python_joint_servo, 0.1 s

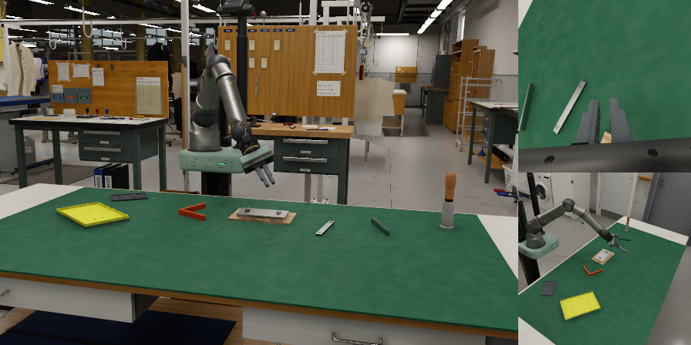R joints -30 49 4 86 -95 -12 -67, 640 443 162, 44 57 -69, 42 -81 -40, 11. Torso joints 534. Base. Camera 2297 805 532, -95 -23 -20, -24 97 1
arm.servo_j([-0.516, 0.857, 0.071, 1.502, -1.658, -0.208, -1.172])
arm.gripper.move(0.011)
torso.move(0.534)
base.move(0.000, 0.000, 0.000)

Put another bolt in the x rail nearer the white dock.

arm.servo_j([-0.460, 0.833, 0.176, 1.535, -1.530, 0.013, -1.428])
